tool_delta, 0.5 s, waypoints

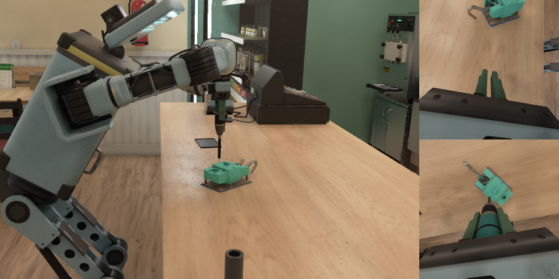R 46 336 1598, 3 100 2, 10 1 -100, 36. L 57 455 1897, 6 80 -60, -100 0 -9, 9. Base. Camera 578, 1 26 97, 100 -2 0

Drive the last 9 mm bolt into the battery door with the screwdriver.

R499501506500500500464 L500500500500500500501 B500500500
